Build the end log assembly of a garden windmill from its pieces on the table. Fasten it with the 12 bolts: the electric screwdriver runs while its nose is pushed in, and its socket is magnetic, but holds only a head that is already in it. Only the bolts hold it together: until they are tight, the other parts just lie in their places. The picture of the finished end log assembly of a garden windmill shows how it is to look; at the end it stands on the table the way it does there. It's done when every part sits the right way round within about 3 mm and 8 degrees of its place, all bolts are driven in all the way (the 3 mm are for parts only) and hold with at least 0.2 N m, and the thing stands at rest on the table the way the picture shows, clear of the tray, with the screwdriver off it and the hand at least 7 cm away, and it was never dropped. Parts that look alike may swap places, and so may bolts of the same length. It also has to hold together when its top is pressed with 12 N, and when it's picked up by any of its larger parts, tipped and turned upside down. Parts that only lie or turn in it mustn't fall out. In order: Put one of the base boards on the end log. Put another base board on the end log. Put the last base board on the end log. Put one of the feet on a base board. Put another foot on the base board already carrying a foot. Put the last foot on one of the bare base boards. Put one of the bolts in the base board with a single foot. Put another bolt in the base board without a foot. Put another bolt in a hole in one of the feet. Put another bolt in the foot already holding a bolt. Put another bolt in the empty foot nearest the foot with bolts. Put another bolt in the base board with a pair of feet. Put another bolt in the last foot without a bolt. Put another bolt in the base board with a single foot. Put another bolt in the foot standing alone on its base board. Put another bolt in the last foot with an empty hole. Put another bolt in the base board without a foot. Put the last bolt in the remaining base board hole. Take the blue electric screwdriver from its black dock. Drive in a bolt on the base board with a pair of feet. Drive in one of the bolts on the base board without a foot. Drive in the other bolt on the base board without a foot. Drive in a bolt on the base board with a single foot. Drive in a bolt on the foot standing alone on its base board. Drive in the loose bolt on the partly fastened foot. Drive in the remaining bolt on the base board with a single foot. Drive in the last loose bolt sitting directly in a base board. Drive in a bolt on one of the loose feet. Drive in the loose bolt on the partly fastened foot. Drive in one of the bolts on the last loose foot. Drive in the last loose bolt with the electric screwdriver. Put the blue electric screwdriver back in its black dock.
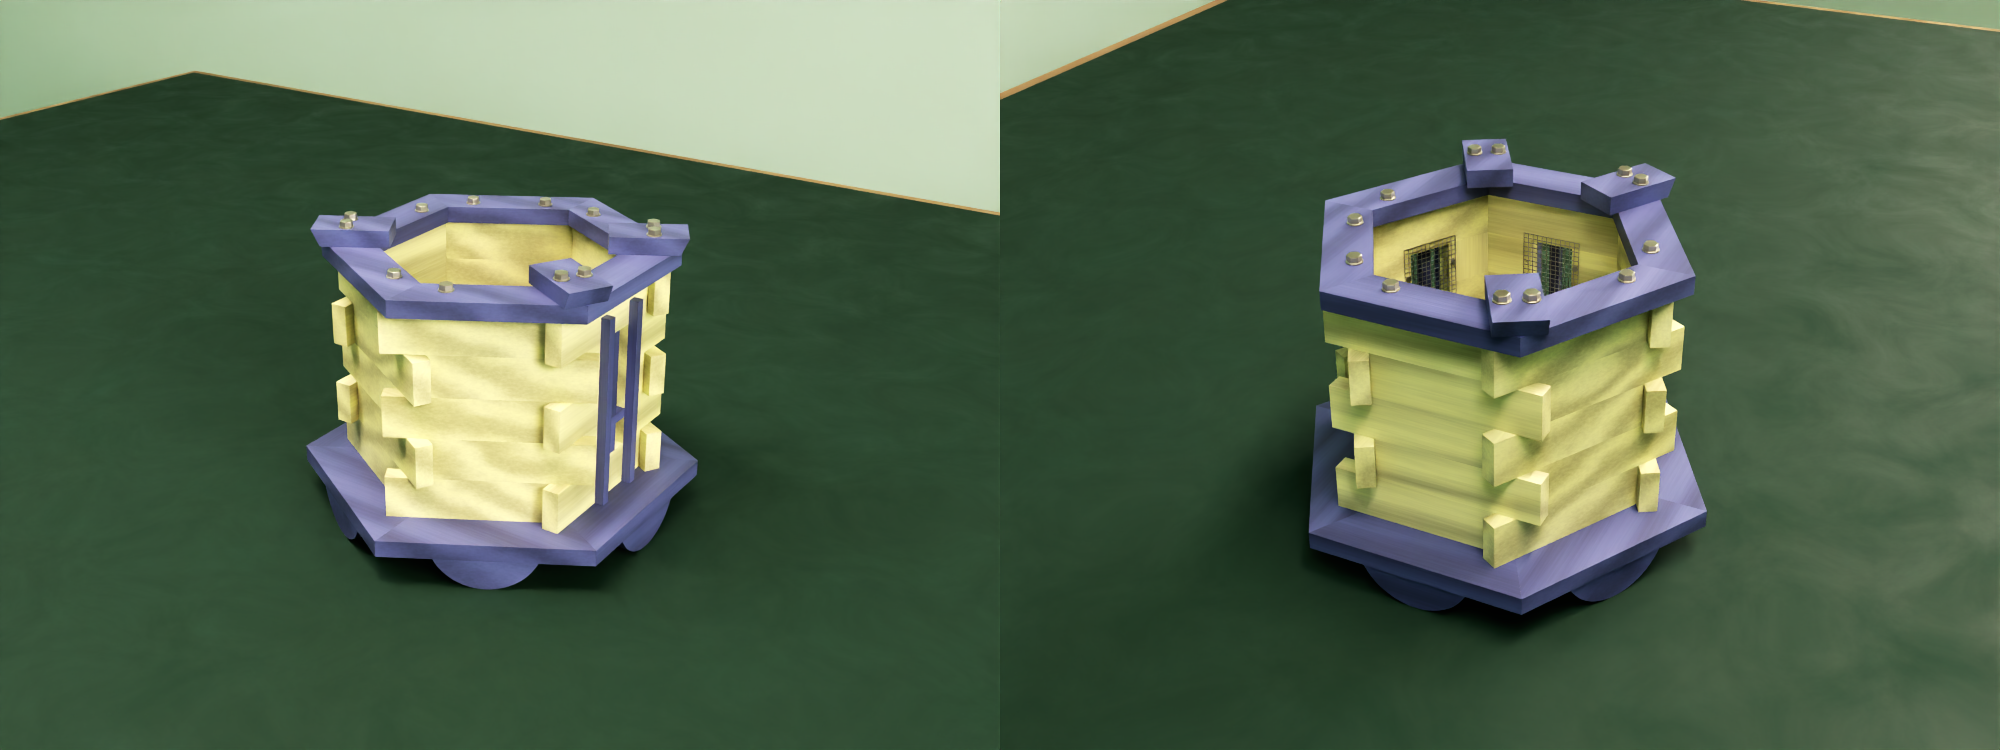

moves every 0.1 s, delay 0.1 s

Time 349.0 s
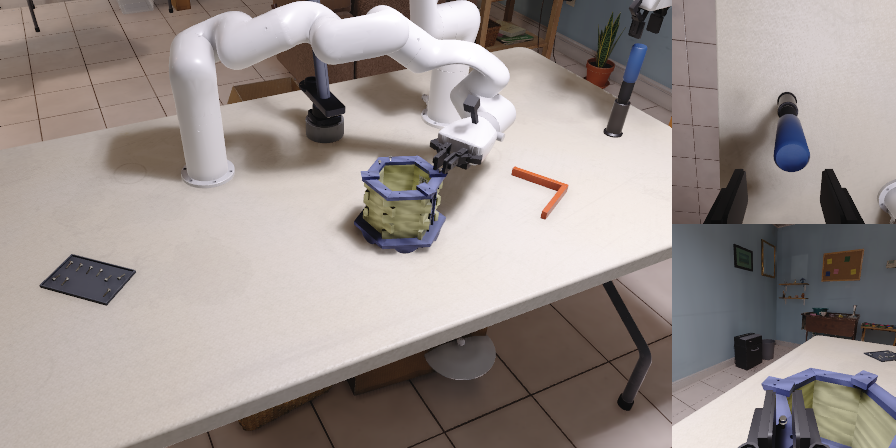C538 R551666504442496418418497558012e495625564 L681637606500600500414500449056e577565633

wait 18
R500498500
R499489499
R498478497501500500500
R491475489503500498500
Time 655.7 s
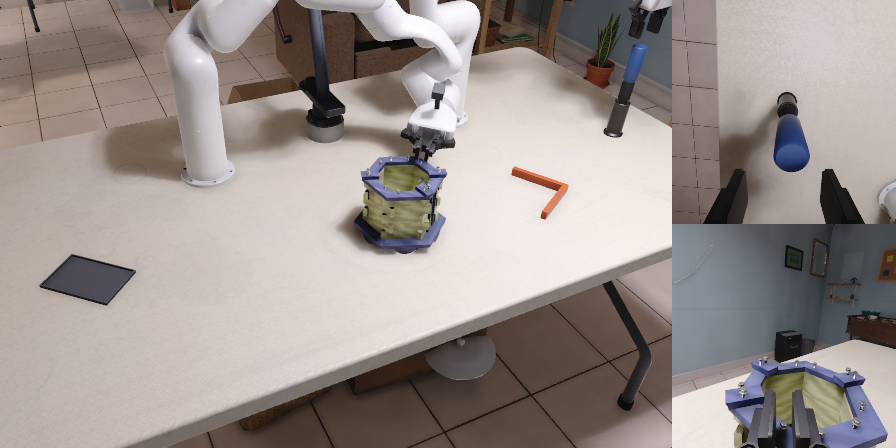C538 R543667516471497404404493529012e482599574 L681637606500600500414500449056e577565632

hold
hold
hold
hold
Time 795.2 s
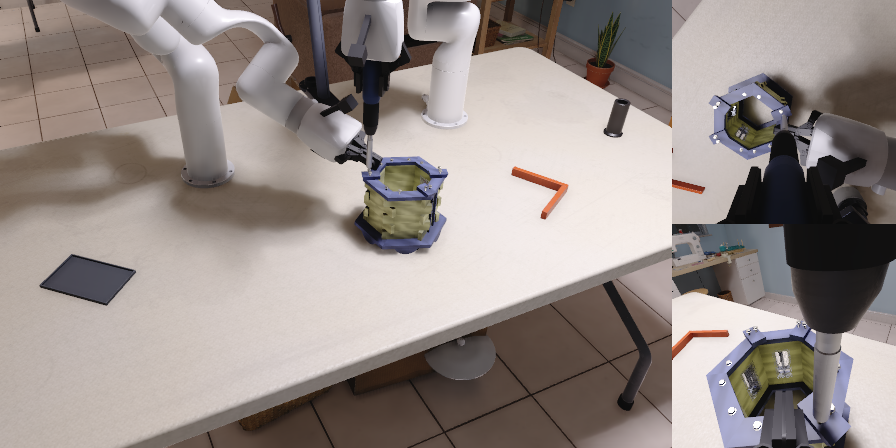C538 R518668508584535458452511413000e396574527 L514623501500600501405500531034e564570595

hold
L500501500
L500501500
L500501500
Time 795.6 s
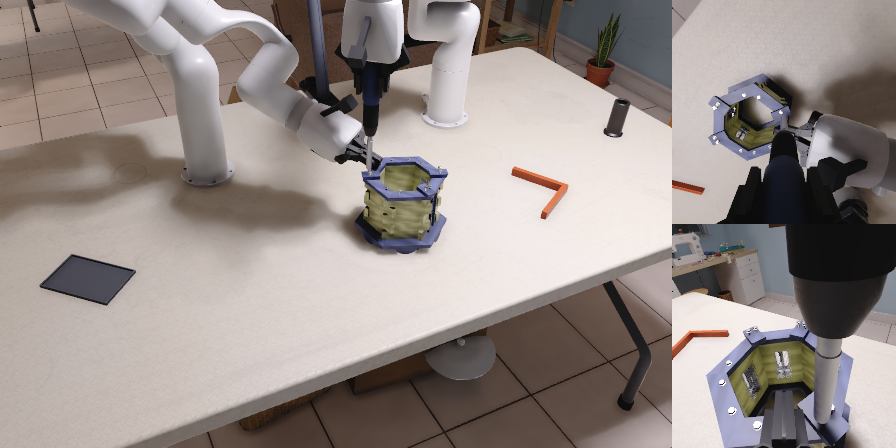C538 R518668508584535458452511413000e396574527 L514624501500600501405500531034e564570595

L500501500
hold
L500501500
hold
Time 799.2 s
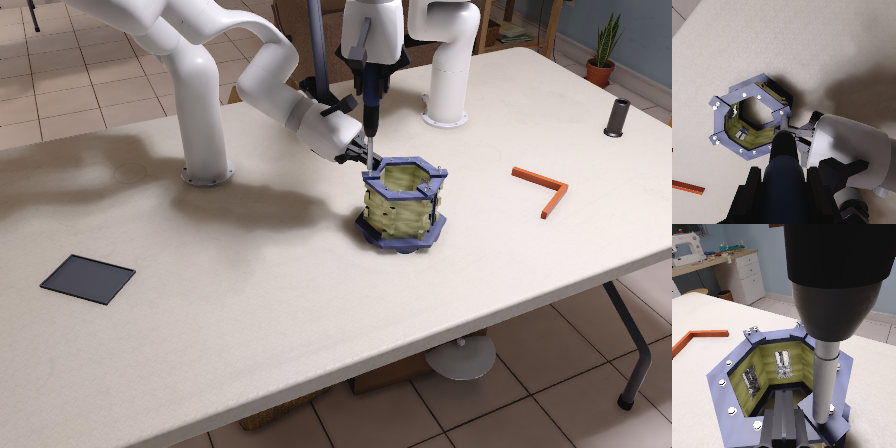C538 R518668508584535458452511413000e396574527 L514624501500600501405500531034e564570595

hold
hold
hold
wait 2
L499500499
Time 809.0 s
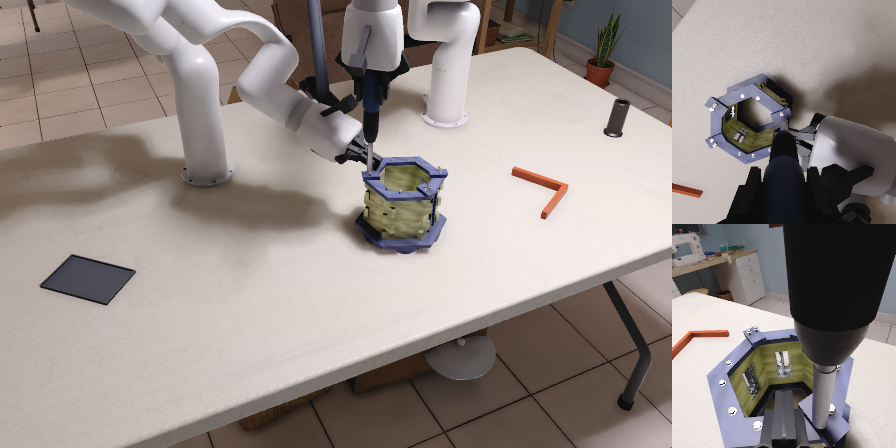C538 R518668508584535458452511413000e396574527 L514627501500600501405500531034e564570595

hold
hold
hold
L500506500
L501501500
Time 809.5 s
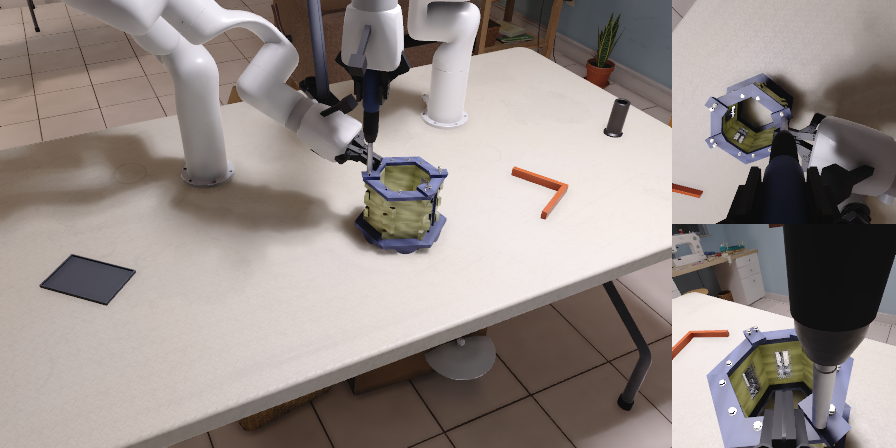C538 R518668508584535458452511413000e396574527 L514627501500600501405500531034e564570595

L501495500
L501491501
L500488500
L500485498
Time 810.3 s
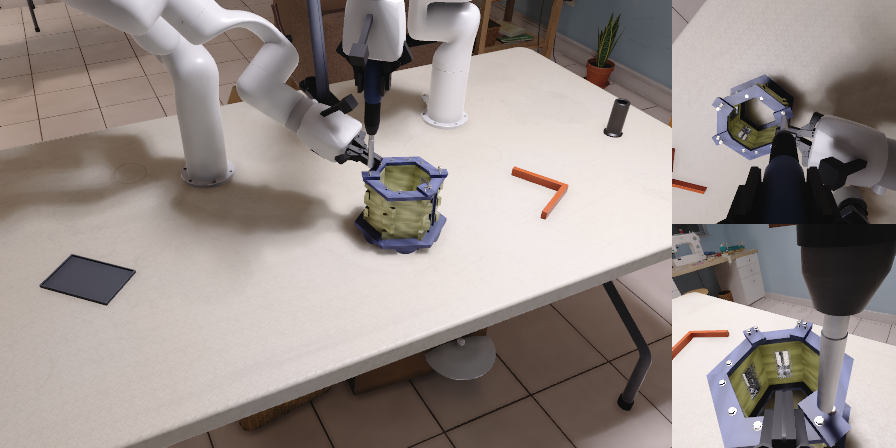C538 R518668508584535458452511413000e396574527 L515622499500600501405500531034e564570593

L500502498
hold
hold
hold
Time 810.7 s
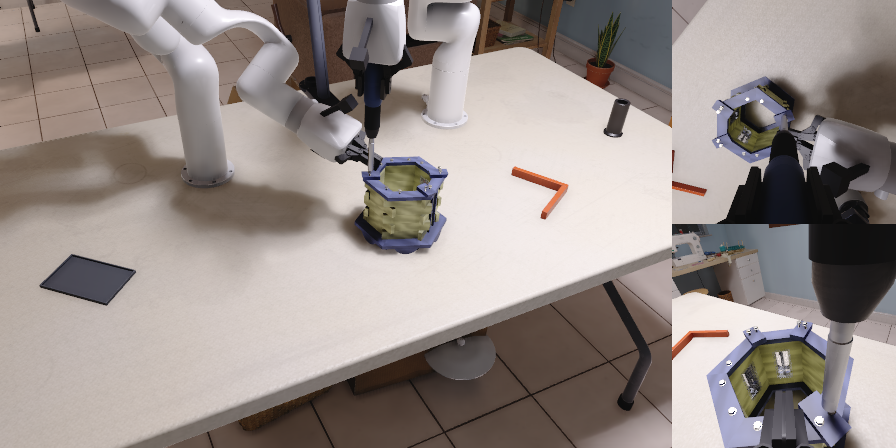C538 R518668508584535458452511413000e396574527 L515623499500600501405500531034e564571593

hold
hold
hold
hold
hold
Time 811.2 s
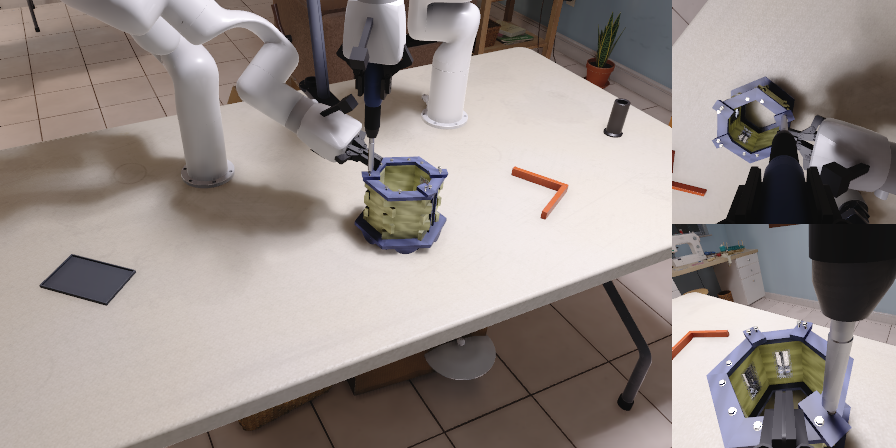C538 R518668508584535458452511413000e396574527 L515623499500600501405500531034e564571593

hold
hold
hold
hold
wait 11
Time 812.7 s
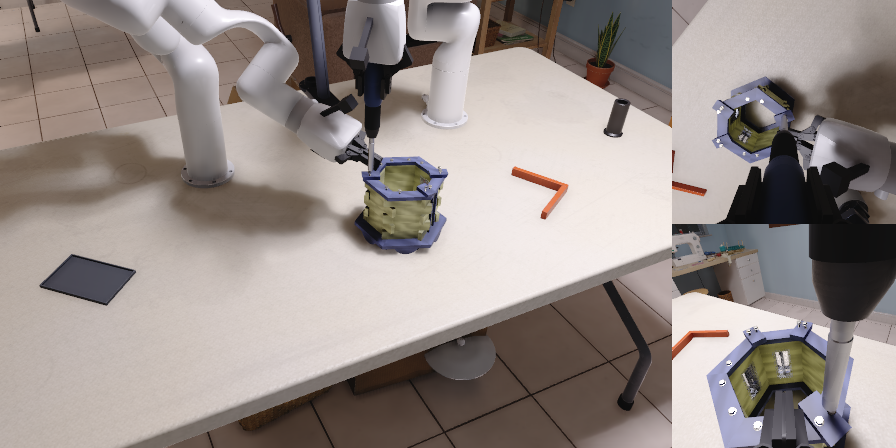C538 R518668508584535458452511413000e396574527 L515623499500600501405500531034e564571593

hold
hold
hold
hold
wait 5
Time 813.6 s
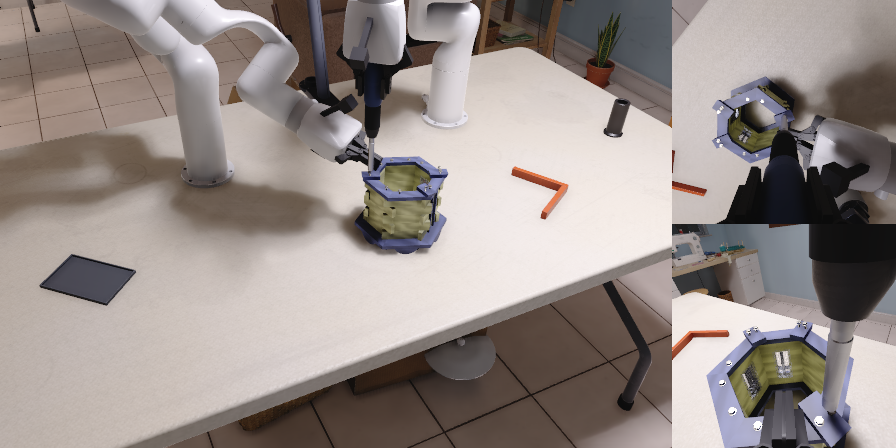C538 R518668508584535458452511413000e396574527 L515623499500600501405500531034e564571593

hold
hold
hold
hold
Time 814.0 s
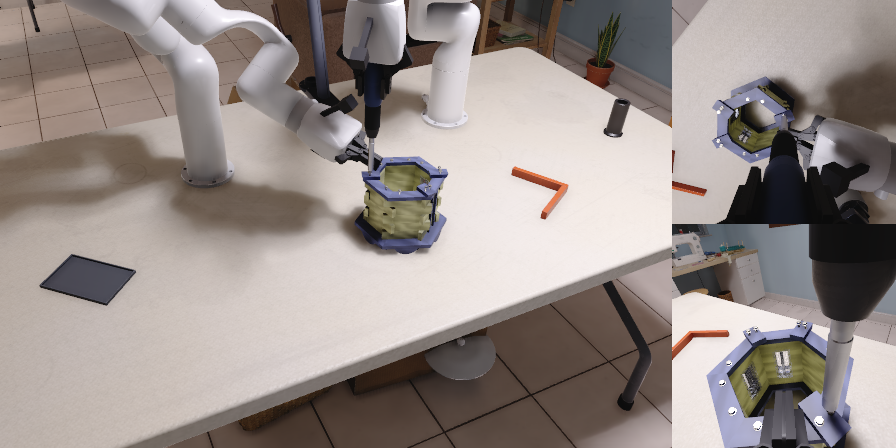C538 R518668508584535458452511413000e396574527 L515623499500600501405500531034e564571593

hold
hold
hold
hold
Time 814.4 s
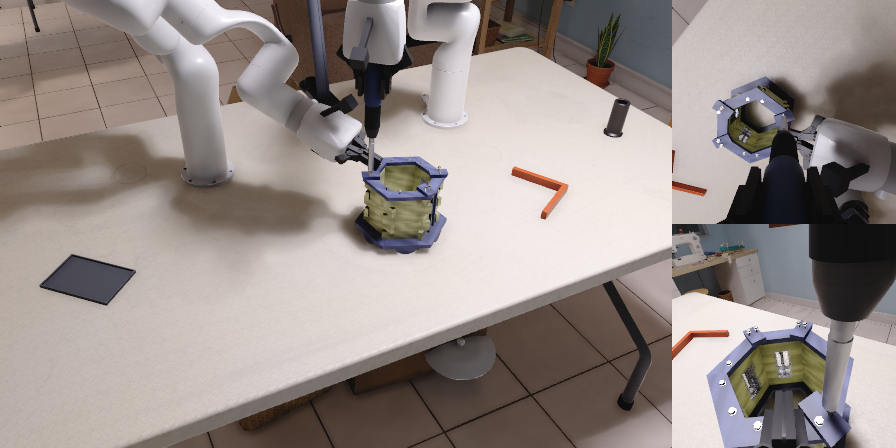C538 R518668508584535458452511413000e396574527 L515623499500600501405500531034e564571593

hold
hold
hold
hold
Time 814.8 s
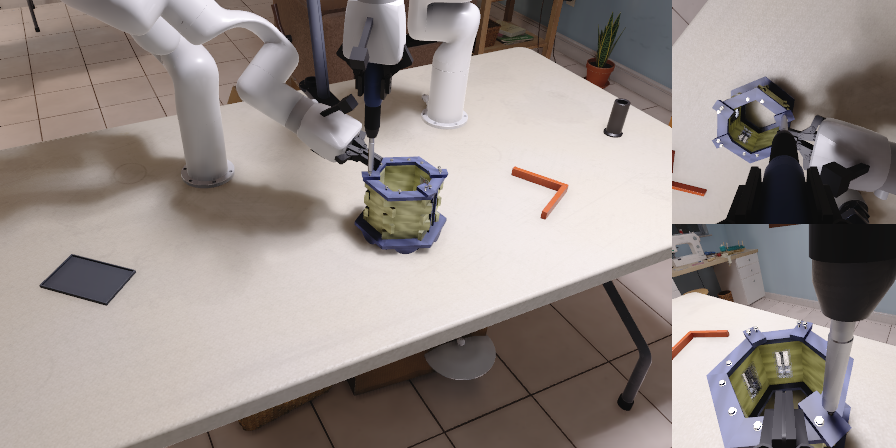C538 R518668508584535458452511413000e396574527 L515623499500600501405500531034e564571593

hold
hold
L499500500
L499501500
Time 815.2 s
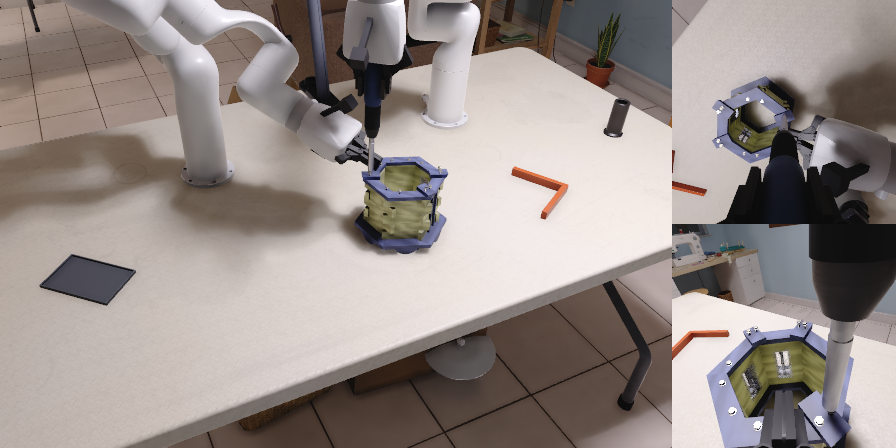C538 R518668508584535458452511413000e396574527 L515623499500600501405500531034e564571593

hold
L500501500
L500501500
hold
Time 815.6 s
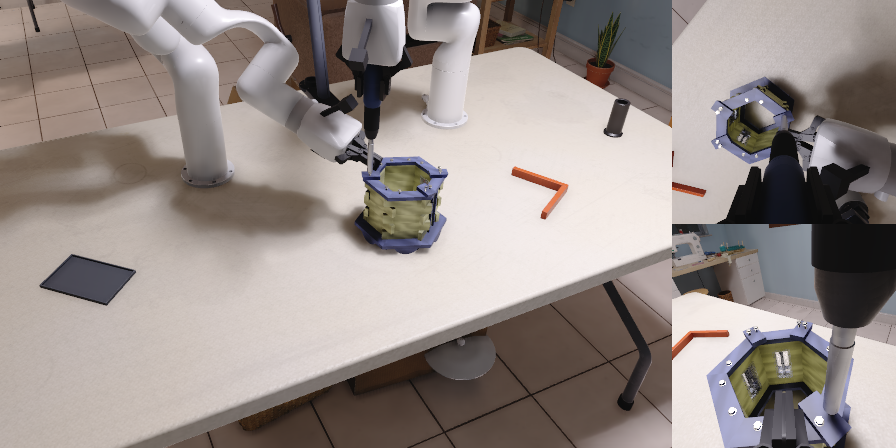C538 R518668508584535458452511413000e396574527 L515624498500600501405500531034e564571593

L500501500
hold
hold
hold
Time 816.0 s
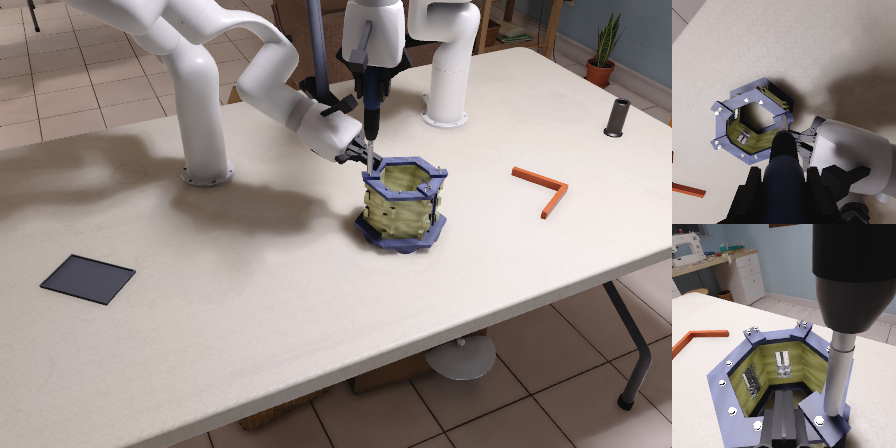C538 R518668508584535458452511413000e396574527 L515625498500600501405500531034e564571593

hold
hold
hold
hold
L500499500
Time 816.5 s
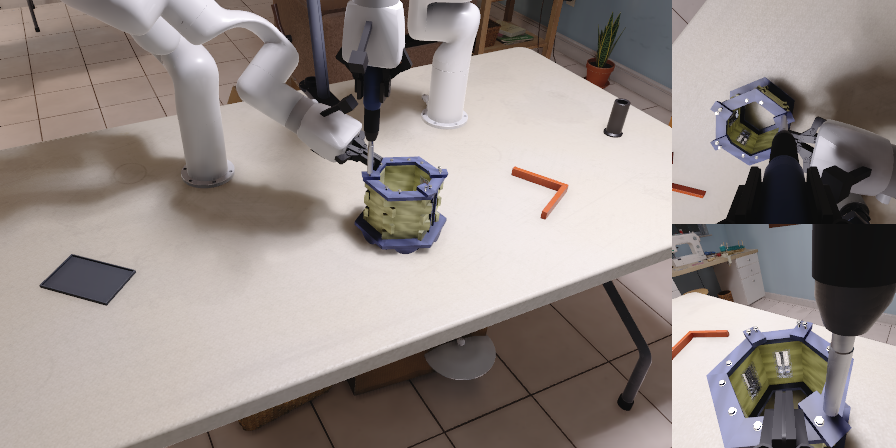C538 R518668508584535458452511413000e396574527 L515625498500600500405500531034e564571593

L500500500
hold
hold
hold
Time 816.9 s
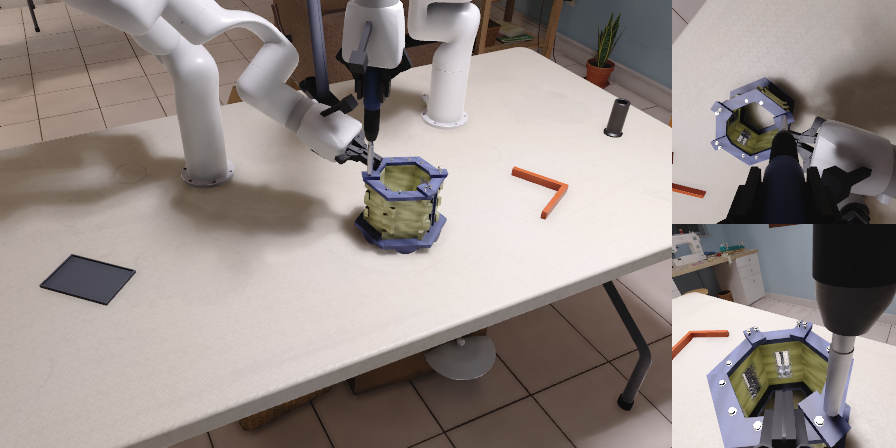C538 R518668508584535458452511413000e396574527 L515625498500600500405500531034e564571593

L500501500
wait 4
L500500500
hold
hold
hold
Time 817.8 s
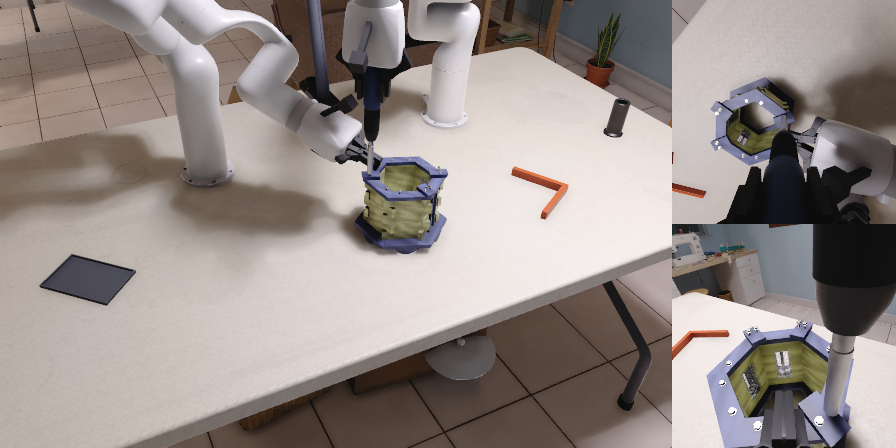C538 R518668508584535458452511413000e396574527 L515625498500600500405500531034e564571593

hold
hold
hold
hold
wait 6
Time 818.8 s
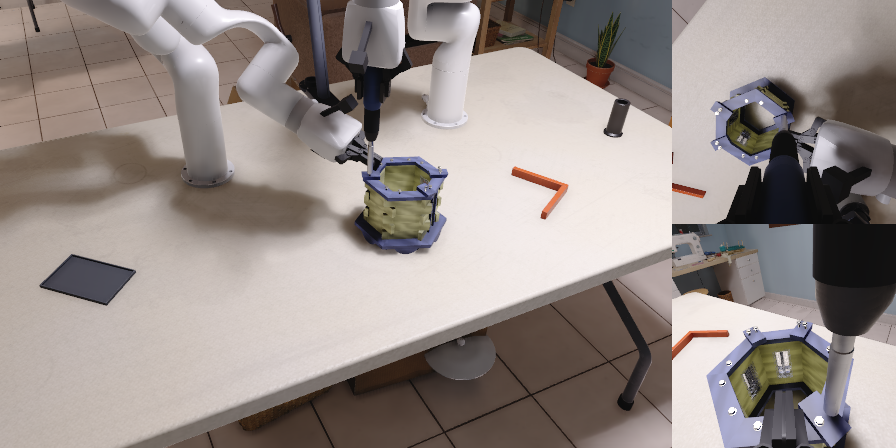C538 R518668508584535458452511413000e396574527 L515625498500600500405500531034e564571593

hold
hold
hold
hold
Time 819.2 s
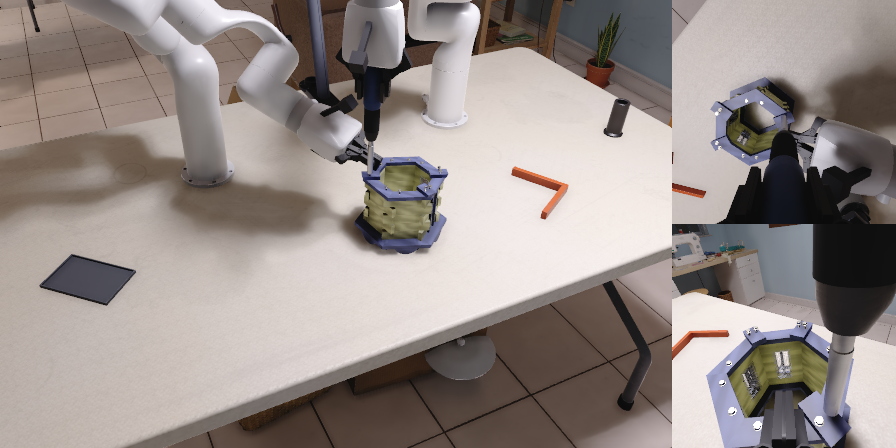C538 R518668508584535458452511413000e396574527 L515625498500600500405500531034e564571593

hold
hold
hold
hold
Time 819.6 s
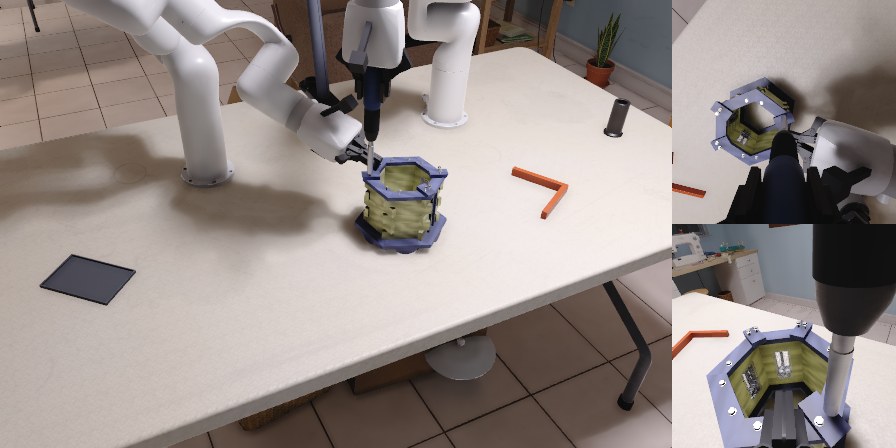C538 R518668508584535458452511413000e396574527 L515625498500600500405500531034e564571593

hold
hold
hold
hold
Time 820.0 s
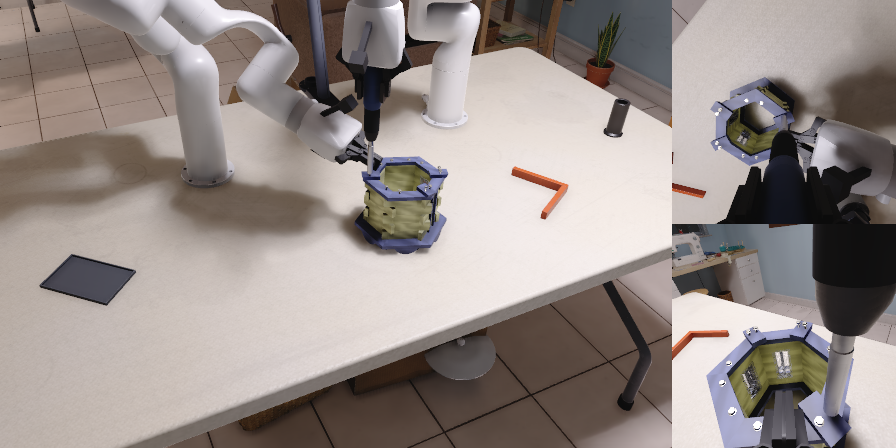C538 R518668508584535458452511413000e396574527 L515625498500600500405500531034e564571593

hold
hold
hold
hold
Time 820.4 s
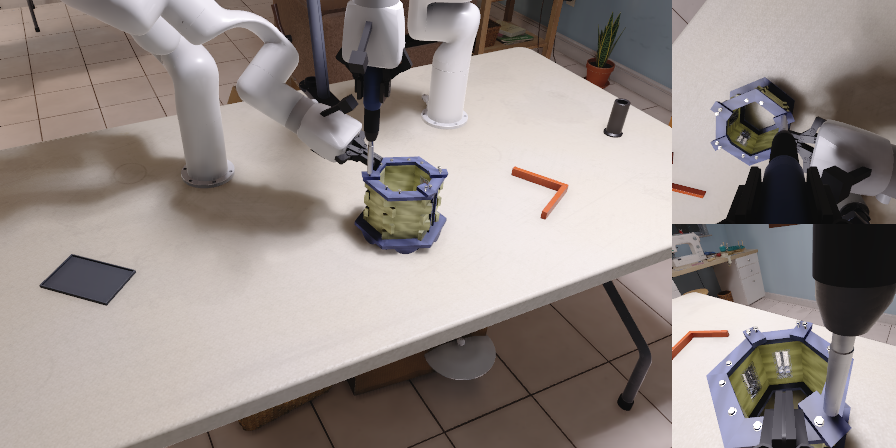C538 R518668508584535458452511413000e396574527 L515625498500600500405500531034e564571593

hold
hold
L500502500
L500504500
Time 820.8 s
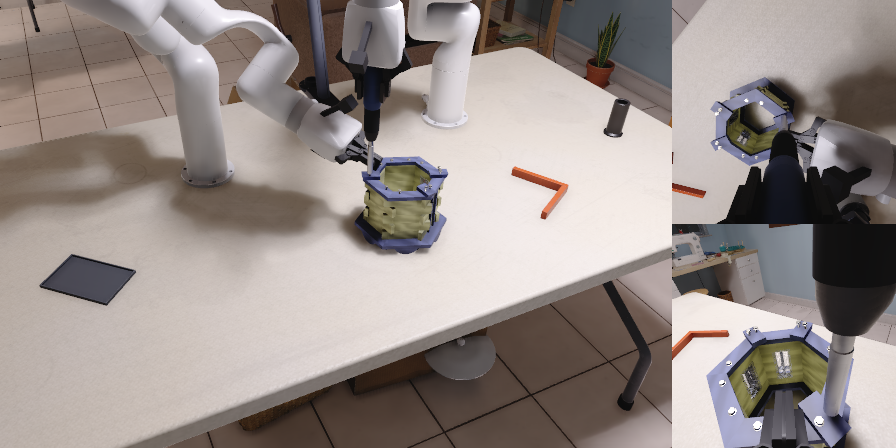C538 R518668508584535458452511413000e396574527 L515625498500600500405500531034e564571593

L500505500
L500506500
L500506500
hold
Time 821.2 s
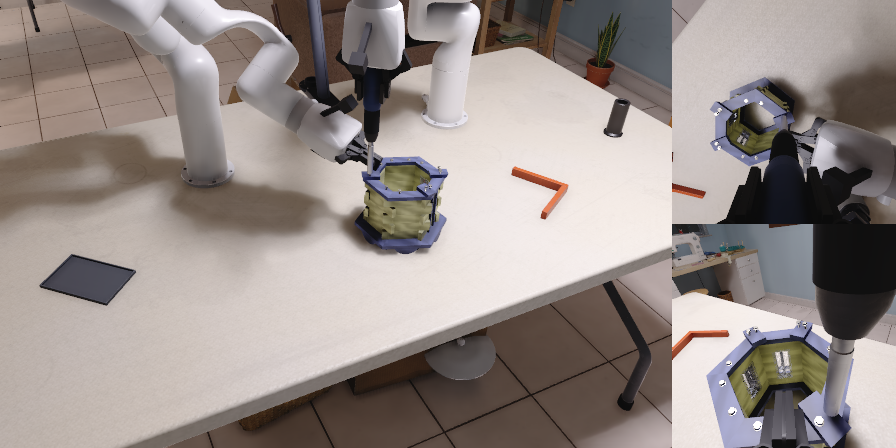C538 R518668508584535458452511413000e396574527 L515625498500600500405500531034e564571593

L500506500
hold
L501506500
L501506500
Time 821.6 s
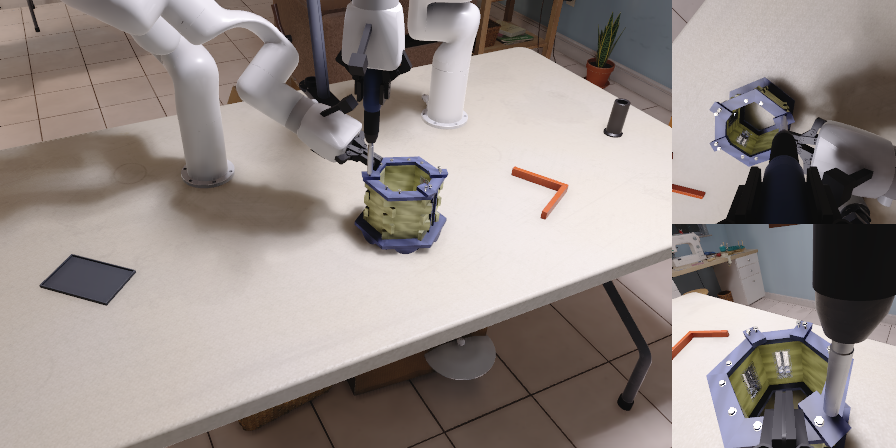C538 R518668508584535458452511413000e396574527 L515626498500600500405500531034e564571593

hold
L500506500
hold
hold
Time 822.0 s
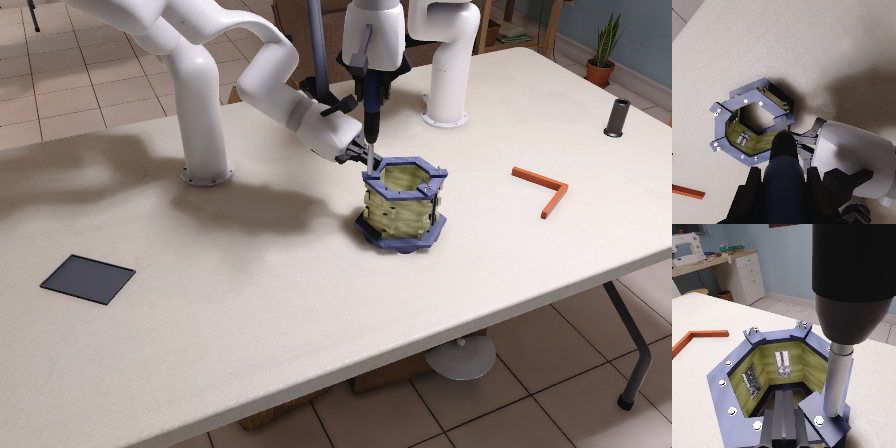C538 R518668508584535458452511413000e396574527 L515626498500600500405500531034e564571593

hold
hold
L500506500
L500507500
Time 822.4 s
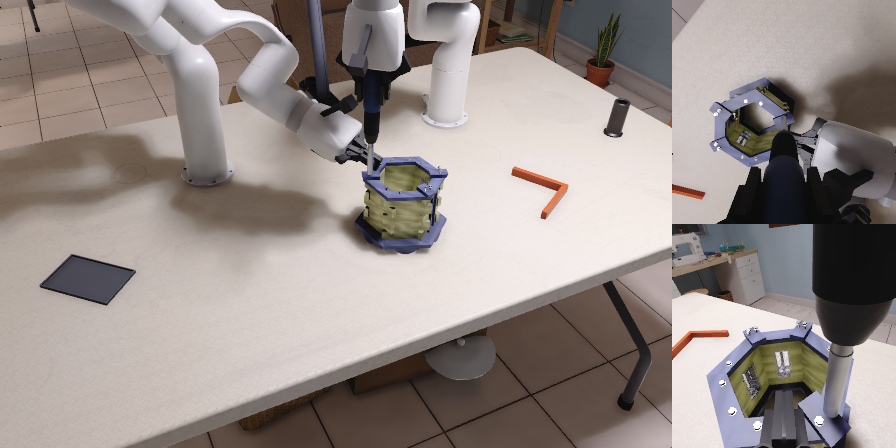C538 R518668508584535458452511413000e396574527 L515626498500600500405500531034e564571593

hold
hold
L501507501
hold
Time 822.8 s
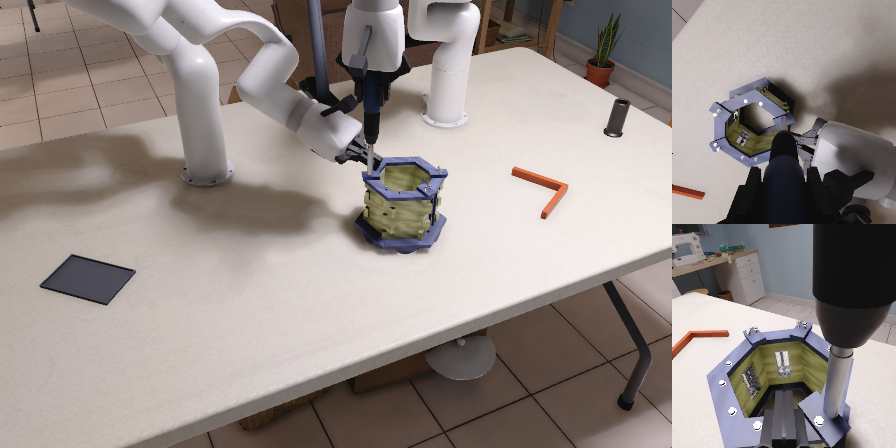C538 R518668508584535458452511413000e396574527 L515626498500600501405500531034e564571593

L500507500
L500507500
hold
hold
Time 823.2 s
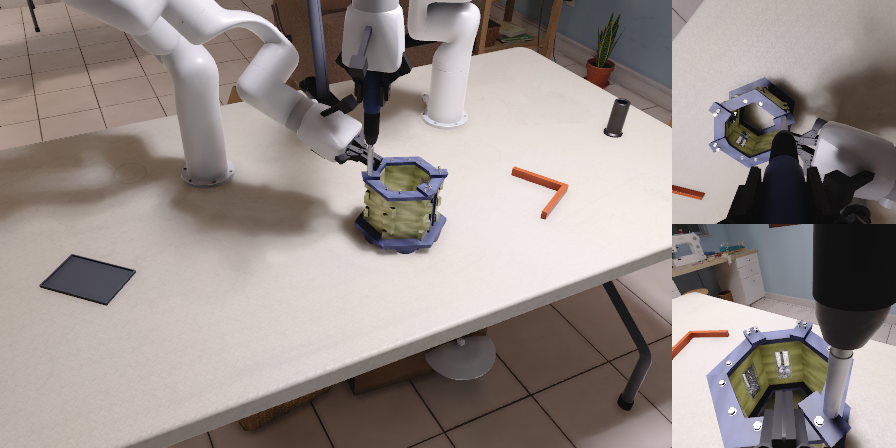C538 R518668508584535458452511413000e396574527 L515627498500600501405500531034e564571593

hold
L500507500
hold
L500507500
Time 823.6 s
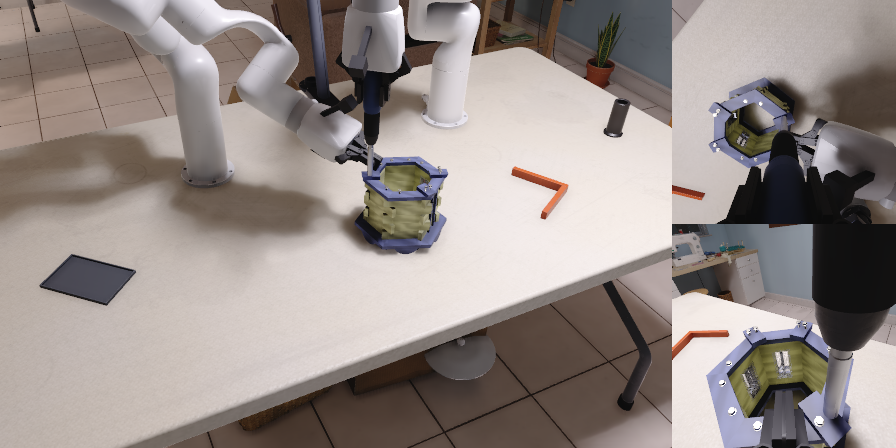C538 R518668508584535458452511413000e396574527 L515627498500600500405500531034e564571593

hold
L501508500
hold
hold
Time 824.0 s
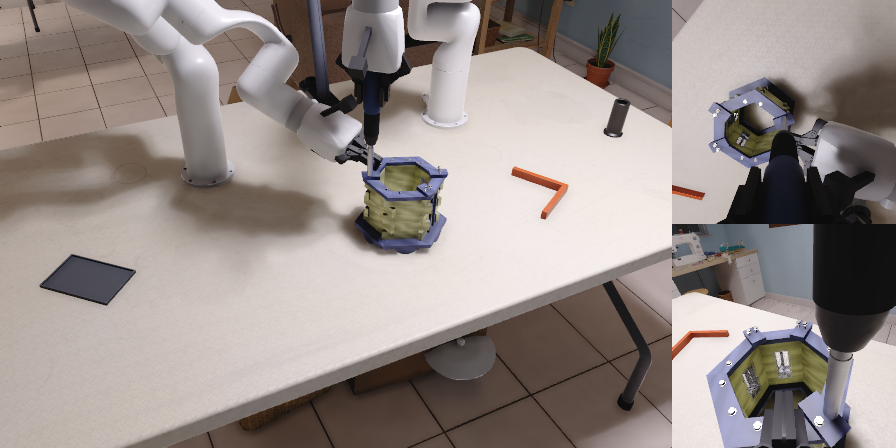C538 R518668508584535458452511413000e396574527 L515627498500600500405500531034e564571593

hold
L500507501
hold
hold
